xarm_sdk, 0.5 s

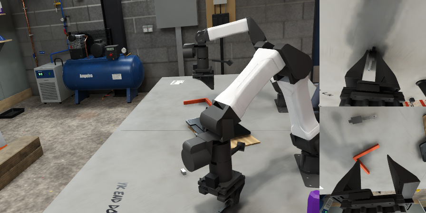R 398 -294 117, 1 -1 -100, -6 100 -1, 75. L 297 486 14, -3 0 -100, -86 51 2, 27. Camera 276 1222 540, 25 -91 -32, -97 -23 -10
right.set_servo_cartesian([398.5, -294.0, 117.4, -179.1, 0.6, -176.8])
right.set_gripper_position(850)
left.set_servo_cartesian([296.8, 485.5, 13.6, 178.8, -1.0, -120.8])
left.set_gripper_position(310)

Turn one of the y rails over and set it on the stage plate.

right.set_servo_cartesian([398.4, -293.9, 117.4, -179.2, 0.6, -176.8])
left.set_servo_cartesian([296.8, 485.5, 13.5, 178.8, -1.0, -120.8])
left.set_gripper_position(153)
